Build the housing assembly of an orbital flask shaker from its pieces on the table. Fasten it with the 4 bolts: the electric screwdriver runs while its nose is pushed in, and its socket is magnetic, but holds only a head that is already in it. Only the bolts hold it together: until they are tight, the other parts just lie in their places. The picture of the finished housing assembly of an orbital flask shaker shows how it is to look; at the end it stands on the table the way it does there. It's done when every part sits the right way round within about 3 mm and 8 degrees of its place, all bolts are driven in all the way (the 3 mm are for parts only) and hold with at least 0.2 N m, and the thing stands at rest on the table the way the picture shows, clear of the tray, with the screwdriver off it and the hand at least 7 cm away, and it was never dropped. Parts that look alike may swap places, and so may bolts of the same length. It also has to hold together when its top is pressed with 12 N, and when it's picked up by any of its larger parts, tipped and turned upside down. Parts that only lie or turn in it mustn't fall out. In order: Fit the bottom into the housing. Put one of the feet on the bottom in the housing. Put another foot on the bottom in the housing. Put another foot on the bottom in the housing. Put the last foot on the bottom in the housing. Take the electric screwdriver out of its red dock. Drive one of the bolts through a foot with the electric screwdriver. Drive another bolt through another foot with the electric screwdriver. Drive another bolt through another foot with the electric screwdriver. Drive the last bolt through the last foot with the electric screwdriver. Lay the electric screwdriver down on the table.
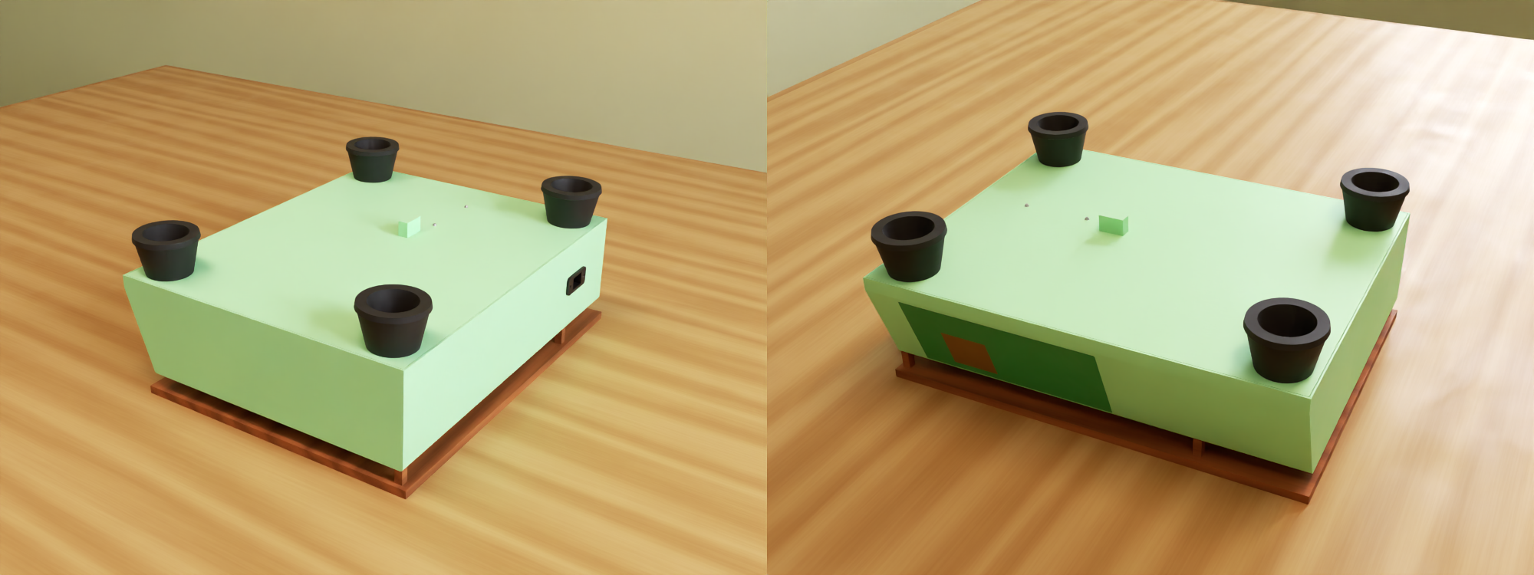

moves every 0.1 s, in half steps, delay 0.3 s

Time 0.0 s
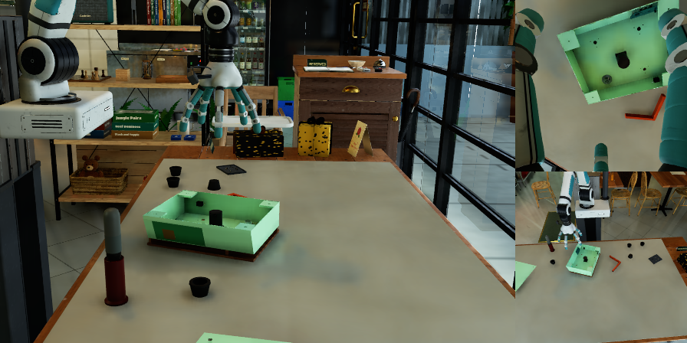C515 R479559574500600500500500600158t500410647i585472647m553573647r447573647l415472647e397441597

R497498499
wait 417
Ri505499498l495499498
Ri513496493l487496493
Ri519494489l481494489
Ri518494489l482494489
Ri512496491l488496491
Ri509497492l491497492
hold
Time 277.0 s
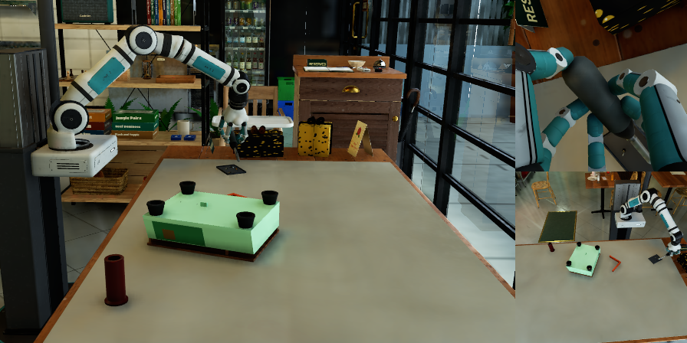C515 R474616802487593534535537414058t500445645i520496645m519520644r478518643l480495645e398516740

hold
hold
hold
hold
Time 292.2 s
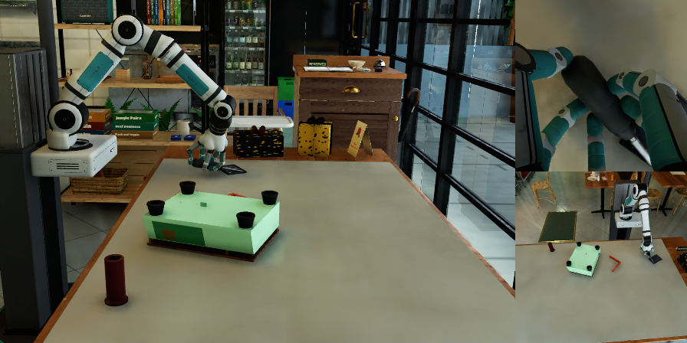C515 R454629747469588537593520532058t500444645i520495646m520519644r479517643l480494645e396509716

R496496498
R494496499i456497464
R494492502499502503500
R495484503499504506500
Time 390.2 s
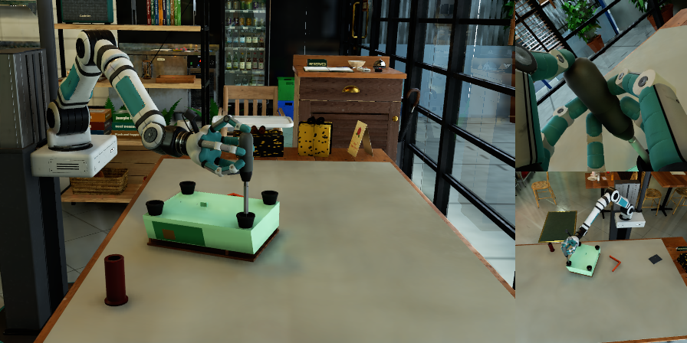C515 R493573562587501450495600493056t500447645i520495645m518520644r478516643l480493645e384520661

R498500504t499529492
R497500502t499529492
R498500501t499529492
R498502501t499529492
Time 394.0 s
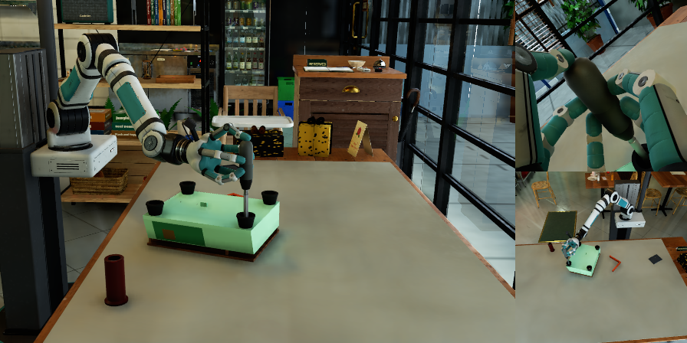C515 R494578562587501450495600493056t500447645i520495645m518520644r478516643l480492645e385522660

R491498508t499529492
R496498505t499529492
R503496498t499529492
R507496496t499529492
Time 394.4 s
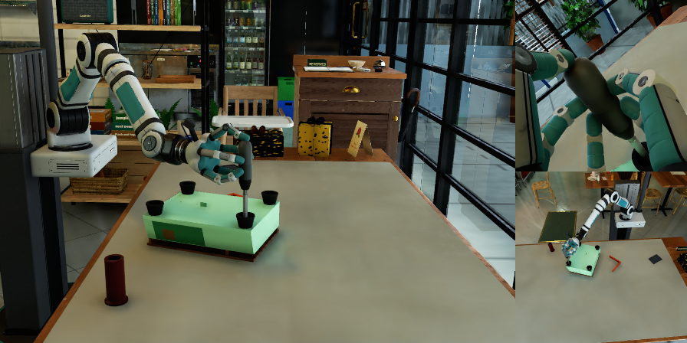C515 R493578562587501450495600493056t500447645i520495645m518520644r478516643l480492645e384521660

R507496496t499529492
R499496498t499529492
R492496503t499529492
R487496506t499529492
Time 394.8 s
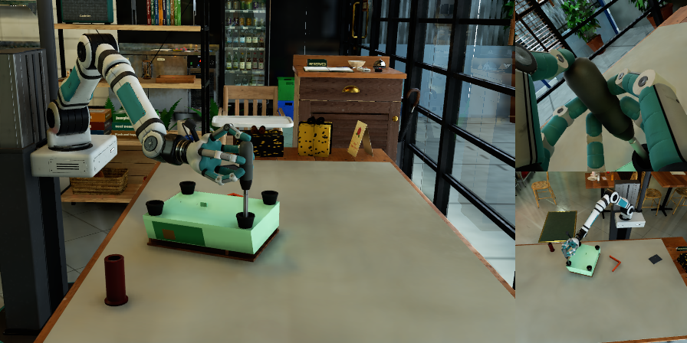C515 R494578561587501450495600493056t500447645i520495645m518520644r478516643l480492645e385522660

R488498508t499529492
R492498505t499529492
R495498503t499529492
Rt499529492
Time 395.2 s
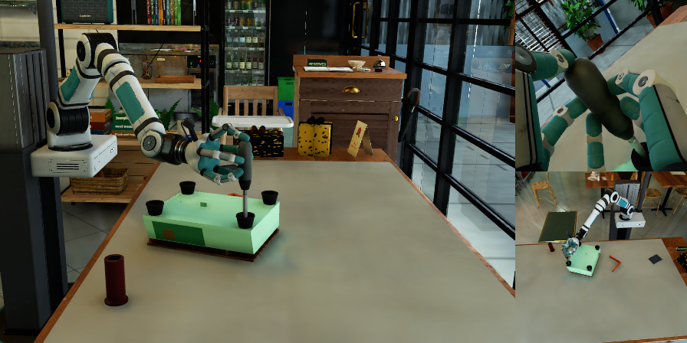C515 R492578562587501450495600493056t500447645i520495645m518520644r478516643l480492645e384521660

Rt499529492
Rt499529492
Rt499529492
Rt499529492
Rt499529492
Rt499529492
Rt499529492
Rt499529492
Rt499529492
Rt499529492i457496465
Rt499529492
Rt499529492
Rt499529492
R499496503t499529492
R506496501t499529492
R509496499t499529492
R511496498t499529492
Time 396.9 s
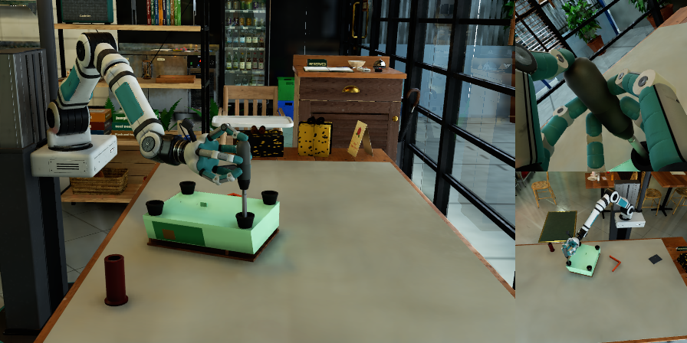C515 R492578562587500450496600493056t500447645i520495645m518520644r478516643l480492645e384521660

R507498500t499529492r539494481
R503498501t499529492
Rt499529491
Rt499529491
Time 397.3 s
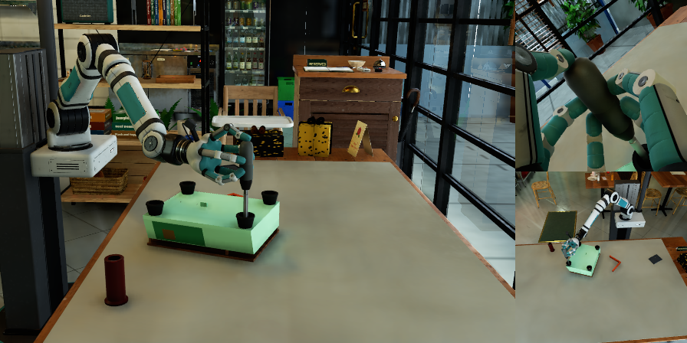C515 R494578561587501450495600493056t500447645i520495645m518520644r478516643l480492645e385522660

Rt499529491
Rt499529492
Rt499529492
Rt499529491
Rt499529491
Rt499529491
Rt499529492
Rt499529492
Rt499529491
Rt499529491
Rt499529492
Rt499529492
Rt499529492
R497498502t499529492
R492502503t499529492
R489504502t499529492
Rt499529492
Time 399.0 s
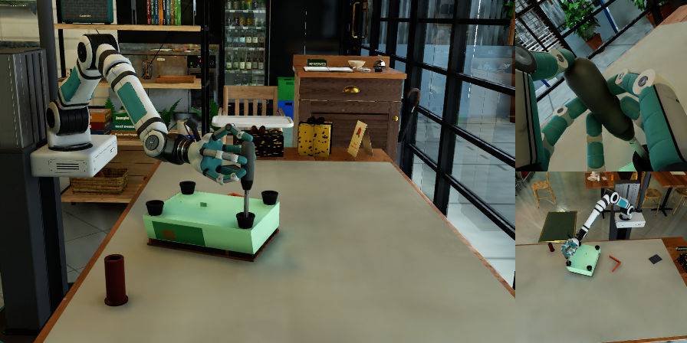C515 R494578562587502450494600493056t500446645i520495645m518520644r478516643l480492645e385522660

R497504502t499529491
R497506502t499529491
R497506502t499529491
R498508501t499529492
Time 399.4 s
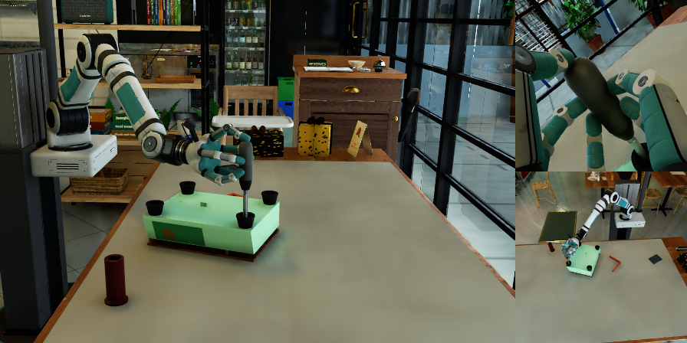C515 R493578562587501450495600493056t500446645i520495645m518520644r478516643l480492645e385522659

R498508501t499529492
R498508501t499529492
Rt499529492
R497508502t499529492
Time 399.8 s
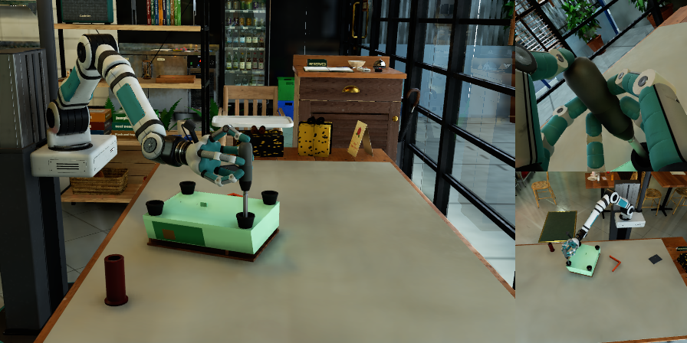C515 R493579562587500450496600493056t500446645i520495645m518520644r478516643l480492645e385523659

R497508502t499530492
R498510501t499530492
Rt499530492
Rt499530492
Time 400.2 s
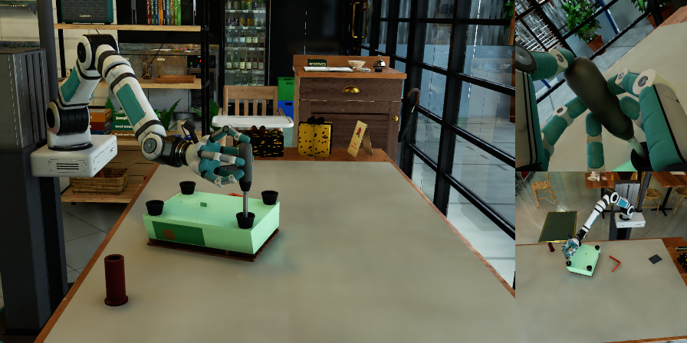C515 R493579562587500450496600493056t500446645i520495645m518520644r478516643l480492645e385523659

R498510501t499530491r539495482
Rt499530491
Rt499530491
R497510502t499530491
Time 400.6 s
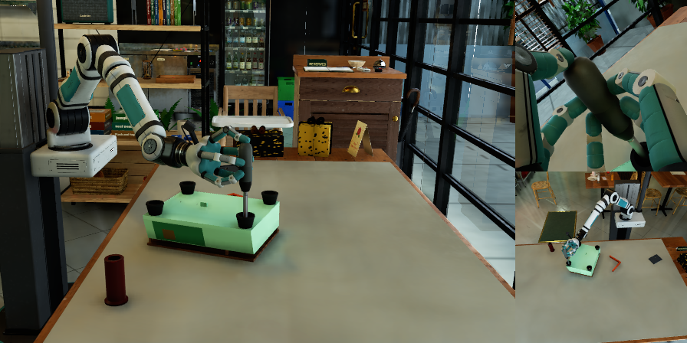C515 R493579562587500450496600493056t500446645i520494645m518520644r478515643l480492645e385523659

Rt499530491
Rt499530492
Rt499530492
R498510501t499530492
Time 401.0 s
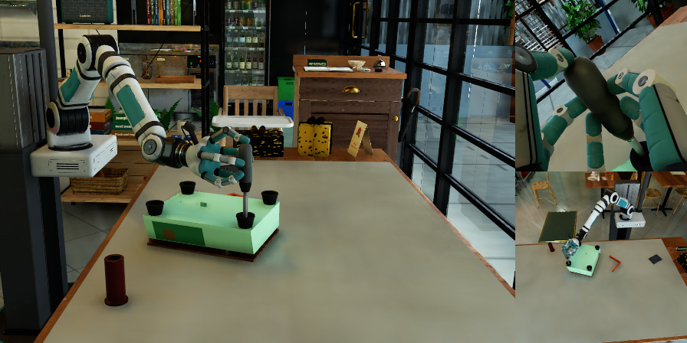C515 R493579562587500450496600493056t500446645i520494645m518520644r478515643l480492645e385523659

Rt499530491
Rt499530491
Rt499530491
R498510501t499530491
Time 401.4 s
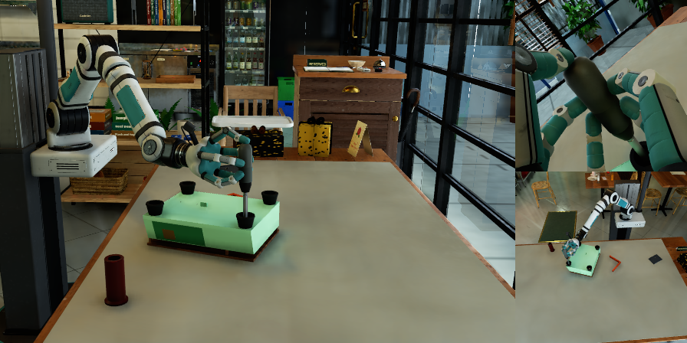C515 R493579562587500450496600493056t500446645i520494645m518520644r478515643l480492645e385523659

Rt499530491
Rt499530491l545497463
Rt499530491
Rt499530491
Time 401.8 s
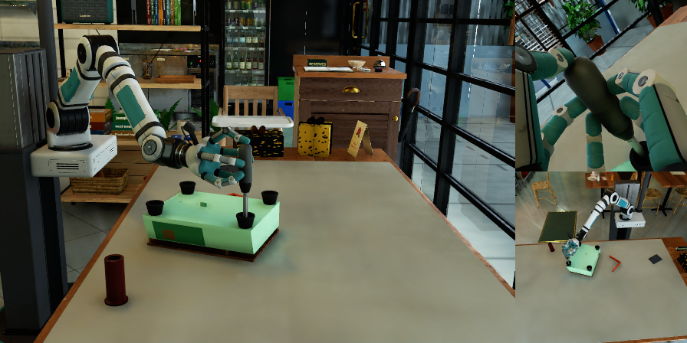C515 R493580562587500450496600493056t500446645i520494645m518520644r478515643l480492645e385523659

Rt499530491
R498510501t499530491m465490481
Rt499530491
Rt499530491
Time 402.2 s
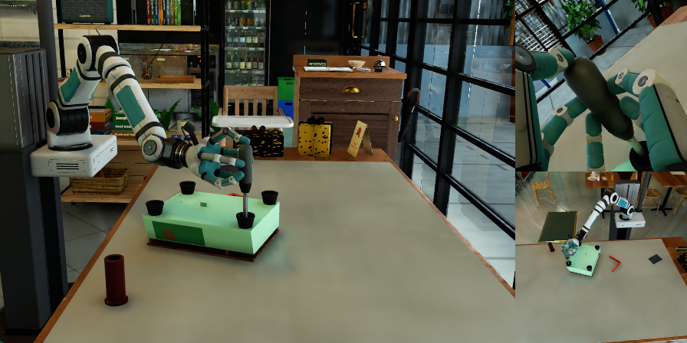C515 R493580562587500450496600493056t500446645i520494645m518520644r478515643l480492645e385523659

R497510502t499530491
Rt499530491
R498510501t499530491
Rt499530491
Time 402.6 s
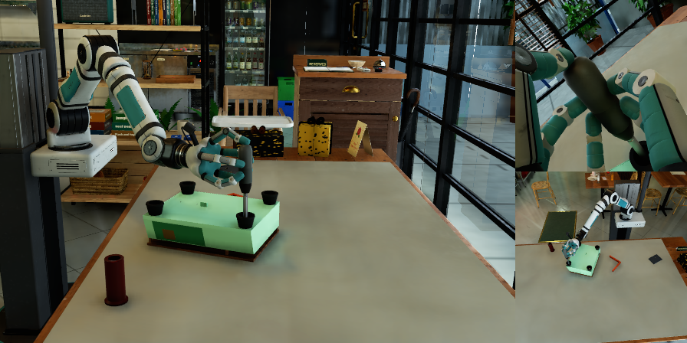C515 R493580562587500450496600493056t500446645i520494645m518520644r478515643l480492645e385523659

Rt499530491
Rt499530491
Rt499530491
Rt499530491
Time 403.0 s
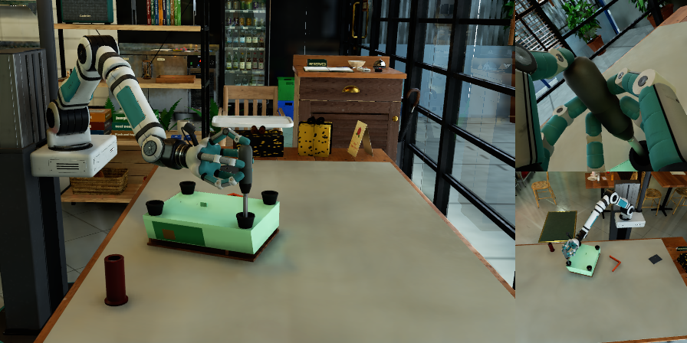C515 R493580562587500450496600493056t500446645i520494645m518520644r478515643l480492645e385524659

Rt499530491
Rt499530491
Rt499530492
Rt499530491i455498463m464490480r538496483
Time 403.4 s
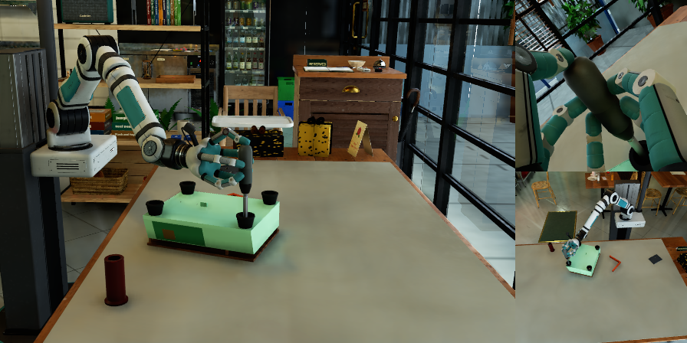C515 R493580562587500450496600493056t500446645i520494645m518520644r478515643l480492645e385524659

R497510499
Ri456498464
hold
hold
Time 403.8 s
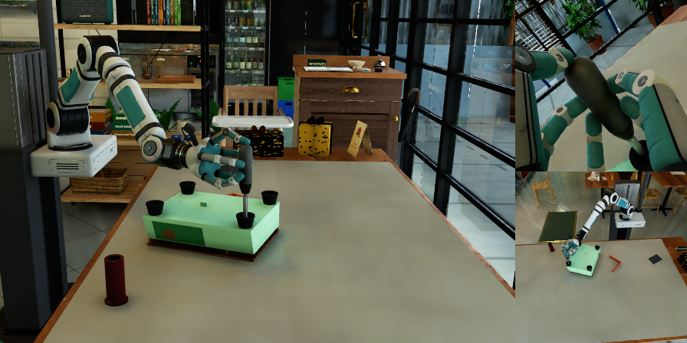C515 R493580562587500450496600493056t500446645i520494646m518520644r478515642l480491645e385524659

hold
R497512502
hold
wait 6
Rl544497464
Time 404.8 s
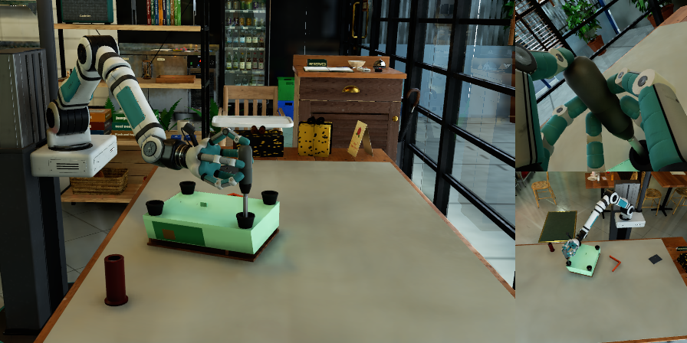C515 R493580562587500450496600493056t500446645i520494646m519520644r478515642l480491645e385524659

hold
hold
Rt499530491i456498463
Rt499530491
Rt499530491
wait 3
R498508501
R498502501t499530491
R498490501t499530491
R498474501
R498460501
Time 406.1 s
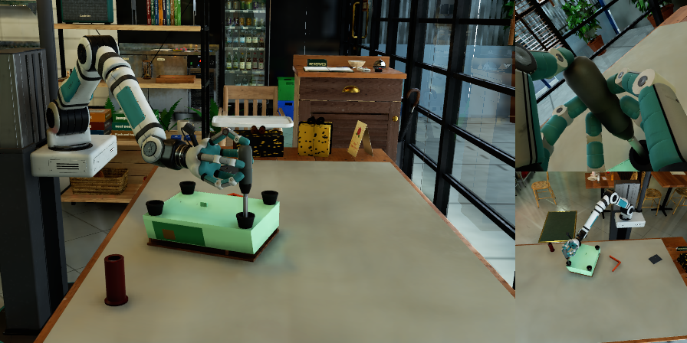C515 R493580562587500450496600493056t500446645i520494646m518520644r478515642l480491645e385523659

R498438501t499529492m464489479l544496464
R496446505t499529492
R498474504t499529492
R499492503t499529492
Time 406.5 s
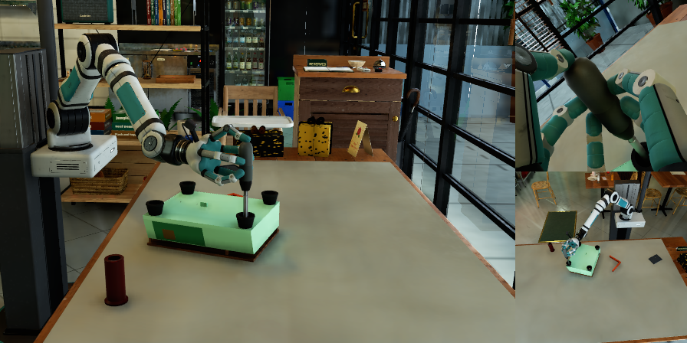C515 R493574561587501450495600493056t500447645i520495646m518520644r478516643l480492645e383520661

Rt499529491
Rt499529491
Rt499529492i456497464
Rt499529492
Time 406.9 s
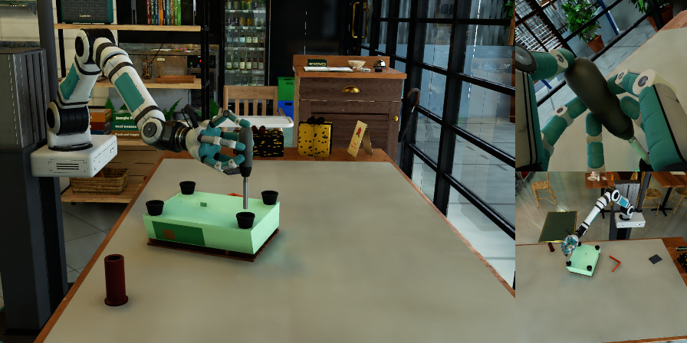C515 R493570562587501450495600493056t500447645i520495646m518520644r478516643l480492645e383519662

Rt499529492r539495482
Rt499529492
Rt499529492
Rt499529492
Rt499529492
Rt499529492
Rt499529492
Rt499529492
Rt499529492
Rt499529492
Rt499529492
Rt499529492
Rt499529492
Rt499529492
Rt499529492
Rt499529492
Rt499529492
Rt499529492
Rt499529492
Rt499529492
Rt499529492
Rt499529492
Rt499529492
Rt499529492
Rt499529492
Rt499529492
Rt499529492
Rt499529492
Rt499529492
Rt499529492
Rt499529492
Rt499529492
Rt499529492
Rt499529491
Rt499529491l544495464
Rt499529491
hold
hold
hold
hold
hold
hold
hold
hold
hold
hold
hold
hold
hold
hold
hold
hold
hold
hold
hold
Rr539495481
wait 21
R500486512501498502500
R502468529502496506500
R505462556500490512500m464489478
R507474581499486517500
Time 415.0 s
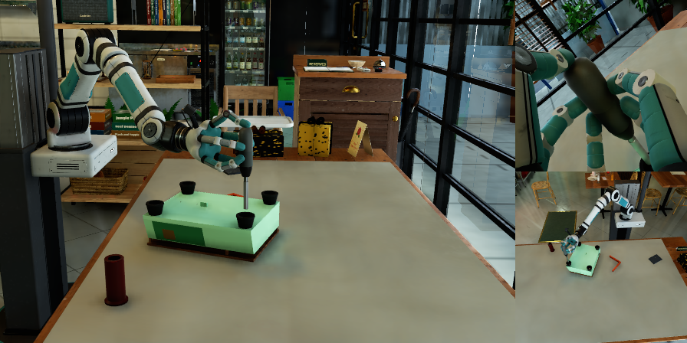C515 R494568563587502451494600494056t500447645i520495646m518520644r478516643l480492645e383518663

R511490595500484522500
R514498600501482523500t499529492
R514506600501482523500t499529492
R513512601501482523500
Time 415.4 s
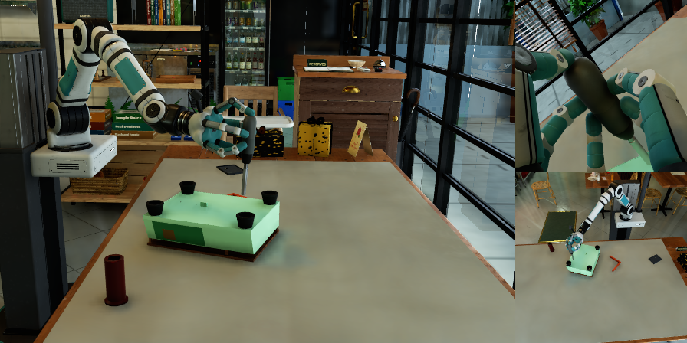C515 R495565579590513459483598492056t500447645i520495646m518520644r478516643l480492645e378509672

R513516601501482523500
R513516601501484523500t499529491
R514518600500484522500t499529491
R513518598500482522500
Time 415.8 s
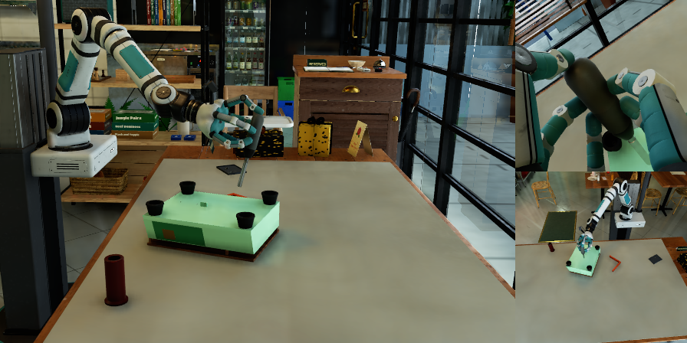C515 R498568601591529471467594489056t500447645i520495646m518520644r478516643l480492645e375503681

R511518595501482523500t499529492
R509516592501482523500
R509520592502482522500
R511524595502484522500
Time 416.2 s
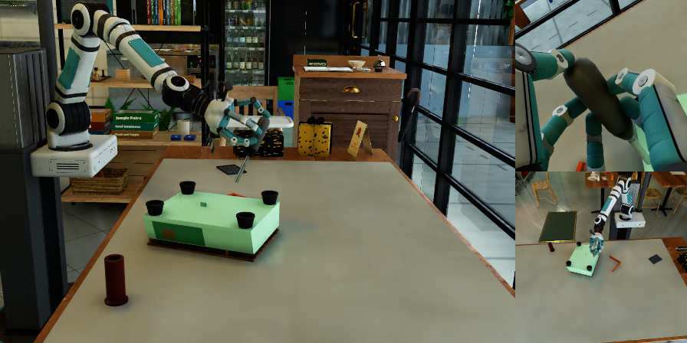C515 R501573623588544482453587484056t500447645i520495646m518520644r478516643l480492645e373500689

R513524598501484523500
R515524597500482522500
R514526596500482522500
R513526594501484523500
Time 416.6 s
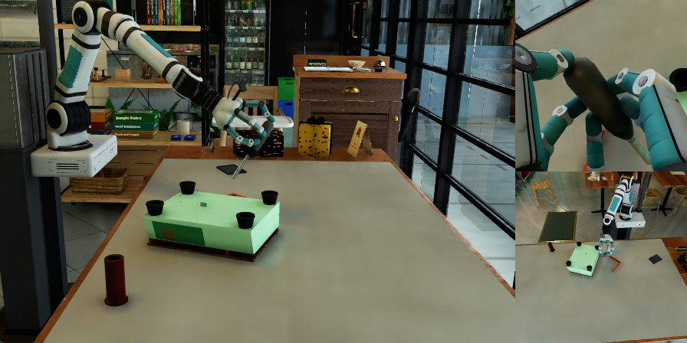C515 R504579645580559493441577478056t500447645i520495646m518520644r478516643l480492645e373498695

R513526594502484522500
R513526594501484521500
R513528594500484522500
R512532597501484523500
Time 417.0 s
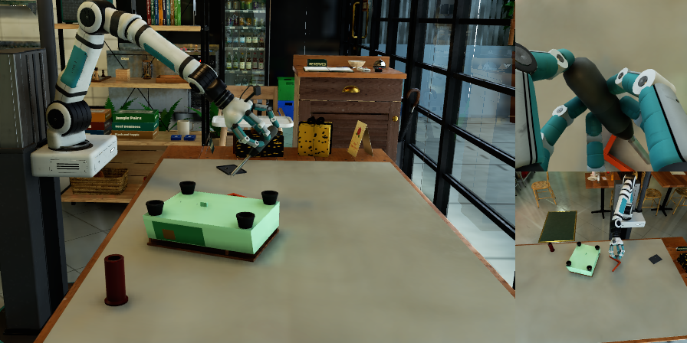C515 R507586666569572502432566470056t500447645i520495646m518520644r478516643l480492645e377499699

R511534595501484521500
R511536591501484521500
R510540589501484521500
R510542589501484521500
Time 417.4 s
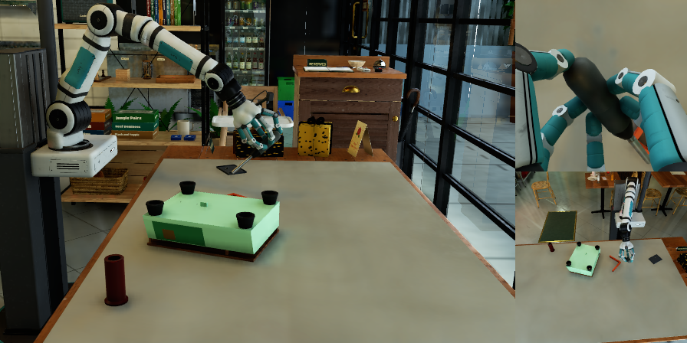C515 R509594688556582509426554461056t500447645i520494646m518520644r478516643l480492645e383501703

R509546587501484521500
R509550584502486518500
R509552570503488515500t499529492
R506548546500492512500t499529492l544496464
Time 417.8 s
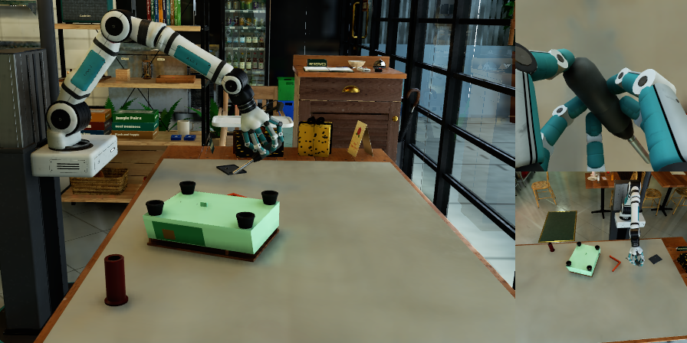C515 R511606710538591516423541451056t500447645i520494646m518520644r478516643l480492645e393507707

R501534523500496507500t499529492
R498512508501498502500t499529492
Rt499529492
Rt499529492
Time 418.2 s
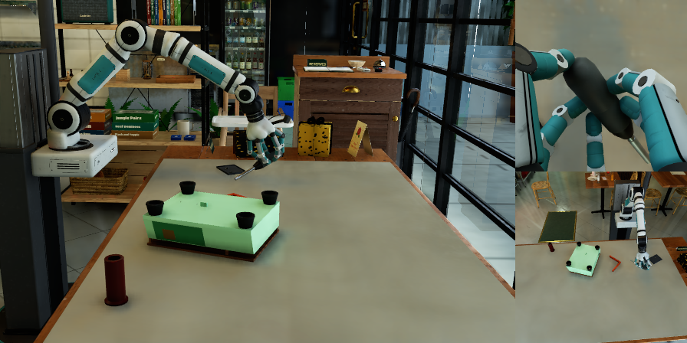C515 R512616719530594518423535447056t500447645i520494646m518520644r478516643l480492645e401513711

Rt499529492
Rt499529492
Rt499529492 B500503500
Rt499529492m464490479 B500512500
Rt499529492 B500526500
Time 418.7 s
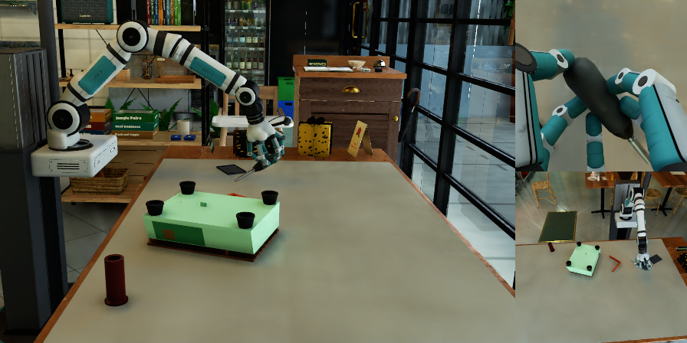C515 R512616719531593518423536447056t500447645i520494646m518520644r478516643l480492645e401513710

Rt499529492 B500539500
Rt499529492 B500550500
Rt499529492 B500556500
Rt499529492 B500558500
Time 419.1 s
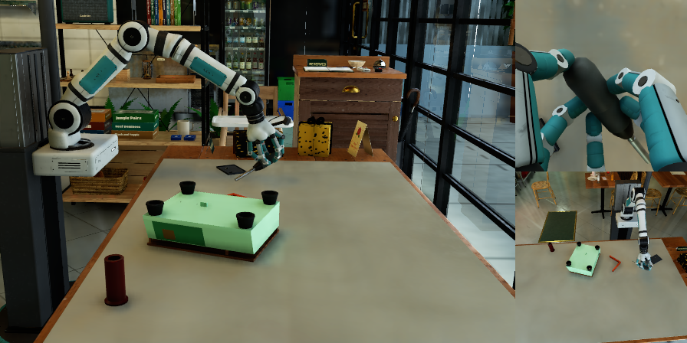C515 R512616726531593518423536447056t500447645i520494646m518520644r478516643l480492645e401513721

Rt499529492 B500557500
Rt499529492 B500552500
Rt499529492 B500543500
Rt499529492 B500531500
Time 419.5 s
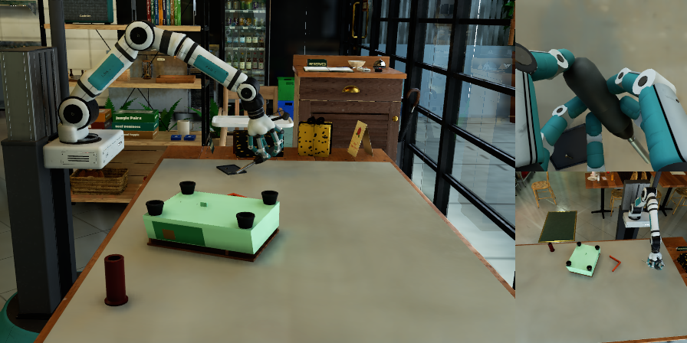C515 R513616755531593518423536447056t500447645i520494646m518520644r478516643l480492645e401513746

Rt499529492 B500518500
Rt499529492
Rt499529492
Rt499529492
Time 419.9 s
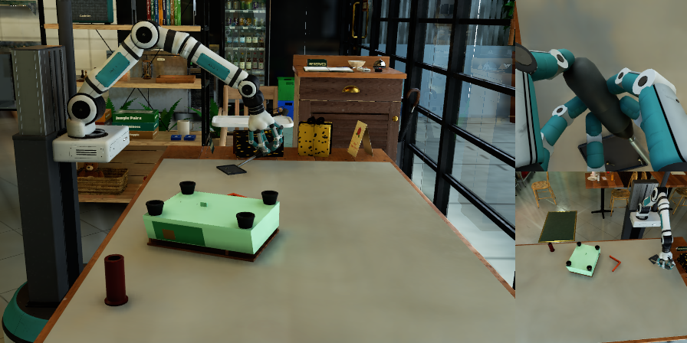C515 R513616769531593518423535447056t500447645i520494646m518520644r478516643l480492645e401513760

Rt499529492
Rt499529492
Rt499529492
Rt499529492
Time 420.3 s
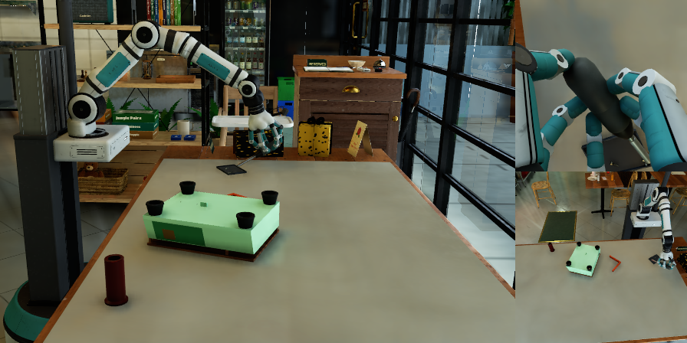C515 R513616769531593518423536447056t500447645i520494646m518520644r478516643l480492645e401513760

Rt499529492
Rt499529492
Rt499529492
Rt499529492
R499498498t499529492
R500508496t499529492
R500514493t499529492
R498510494t499529492
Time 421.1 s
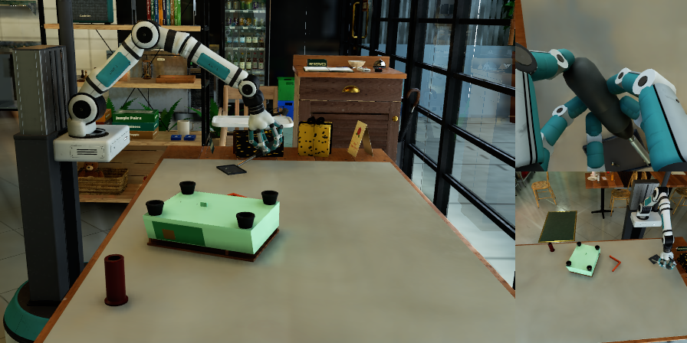C515 R513616769531593518423536447056t500447645i520494646m518520644r478516643l480492645e402513761

Rt499529492
Rt499529492
Rt499529492
Rt499529492
